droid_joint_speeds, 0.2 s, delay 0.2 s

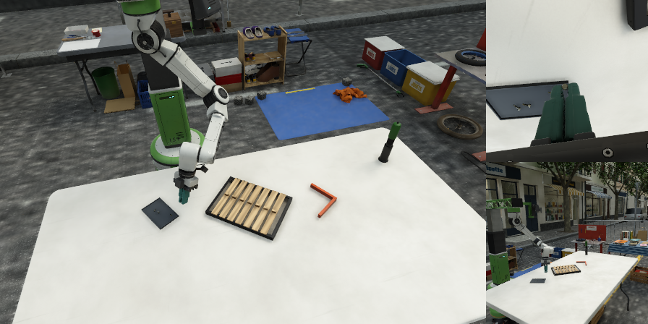R joints -77 43 101 92 -54 -66 32, 758 10 70, 22 -29 -93, 78 62 0, 6. Torso joints 561. Base. Camera 1609 84 1032, -71 16 -68, 24 97 -3

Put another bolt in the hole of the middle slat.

[-0.08, -0.09, -0.24, 0.01, 0.36, -0.54, -1.10, 1.00, 0.000, 0.000, 0.000, 0.00]
